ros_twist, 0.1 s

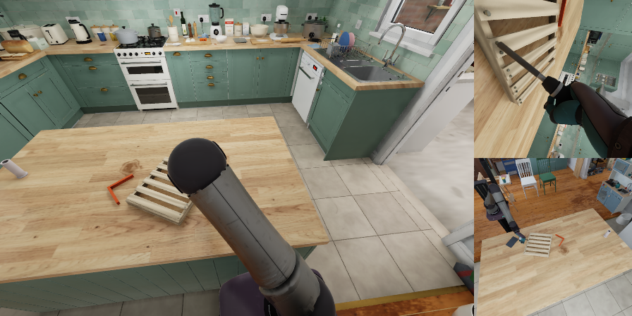R 642 227 151, 72 -43 -55, 45 89 -11, 0, tips 35 64 102, 20 38 67, 5 37 67, -9 33 62, -22 32 60. Base. Camera 24 145 808, 70 -9 -71, -13 -99 0

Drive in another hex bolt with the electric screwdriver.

twist: {linear: {x: -0.075, y: 0.037, z: 0.070}, angular: {x: -0.21, y: -0.42, z: -0.03}}
gripper: {position: 0.000}
thumb: {thumb_x: 0.000, thumb_y: 0.000, thumb_z: 0.000}
index: {index_x: 0.000, index_y: 0.000, index_z: 0.000}
middle: {middle_x: 0.000, middle_y: 0.000, middle_z: 0.000}
ring: {ring_x: 0.000, ring_y: 0.000, ring_z: 0.000}
little: {little_x: 0.000, little_y: 0.000, little_z: 0.000}
cmd_vel: {linear: {x: 0.000, y: 0.000}, angular: {z: 0.00}}
